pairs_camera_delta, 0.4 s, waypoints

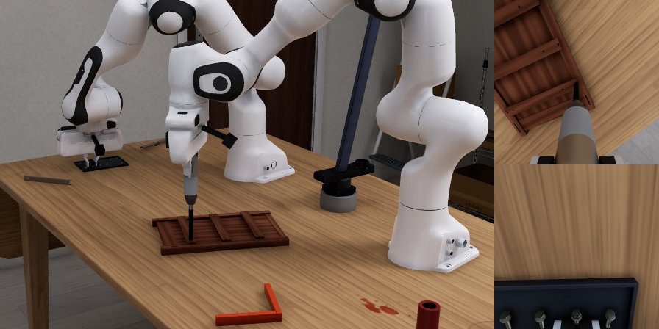R -488 -6 2462, -2 95 30, -88 13 -46, 2. L -130 4 1808, 0 96 29, -19 29 -94, 32. Camera 774, 2 -95 -31

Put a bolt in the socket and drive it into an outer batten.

R: position x=+0 y=+0 z=+0 rotation rx=-0.1 ry=+0.0 rz=-0.5 grip=-2 | L: position x=-2 y=+2 z=+1 rotation rx=+0.8 ry=+0.0 rz=+0.0 grip=-32
